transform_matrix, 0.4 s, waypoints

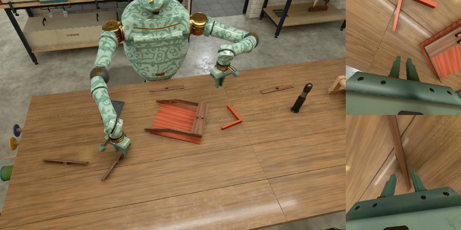R 679 -277 40, 0 0 -100, -62 -78 0, 40. L 430 290 162, 0 0 -100, 31 -95 0, 17. Base. Camera 1341 -147 1068, -63 12 -77, 19 98 0
right matrix: 0.781 -0.624 -0.001 0.679 -0.624 -0.781 0.001 -0.277 -0.002 0.000 -1.000 0.040; gripper: 0.040
left matrix: 0.949 0.314 -0.003 0.430 0.314 -0.949 -0.003 0.290 -0.004 0.002 -1.000 0.162; gripper: 0.017
base: 0.000 0.000 0.000

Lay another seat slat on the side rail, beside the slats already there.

right matrix: 0.781 -0.625 0.001 0.680 -0.625 -0.781 -0.002 -0.276 0.002 0.001 -1.000 0.021
left matrix: 0.949 0.314 -0.004 0.430 0.314 -0.949 -0.004 0.290 -0.005 0.002 -1.000 0.162
